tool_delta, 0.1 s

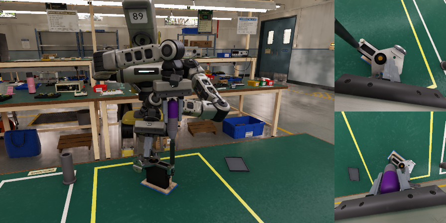R 15 214 665, 0 100 0, -96 0 -28, 36. L -76 369 716, -10 81 -58, -98 0 17, 0. Base. Camera 1234, 0 28 96, 100 1 0

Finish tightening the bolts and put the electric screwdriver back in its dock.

R501500505500500500490 L495498506501498500500 B500500500
